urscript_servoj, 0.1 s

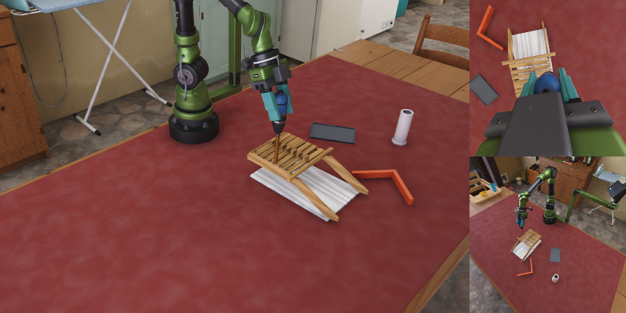R joints -26 -5 -30 115 -14 52 -21, 392 -28 246, 43 1 -90, 5 -100 1, 40. Camera 985 -755 771, -59 56 -58, 69 73 1
servoj([-0.4519, -0.0955, -0.5202, 2.0148, -0.2435, 0.9061, -0.3590])
rq_move(145)

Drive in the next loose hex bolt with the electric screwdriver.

servoj([-0.4509, -0.0813, -0.5214, 2.0019, -0.2427, 0.9213, -0.3669])
rq_move(254)
